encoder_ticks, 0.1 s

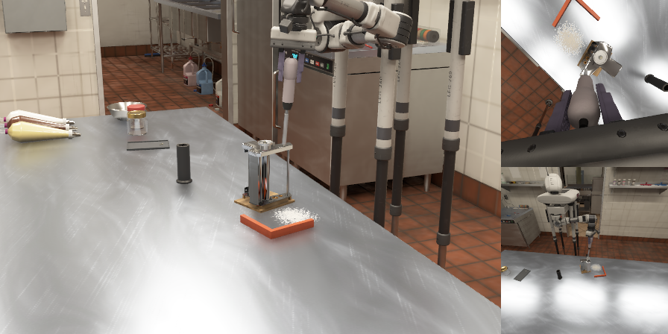R joints -97 97 70 87 83 106 123, 579 435 348, 8 -1 -100, 90 -44 8, 35. Torso joints 669. Base. Camera 1281 1997 648, -34 -89 -30, -93 36 -1
949,3148,2848,3033,2988,3250,3450,35,669,0,0,2048

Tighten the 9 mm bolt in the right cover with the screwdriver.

951,3155,2856,3036,2991,3248,3362,25,669,0,0,2048
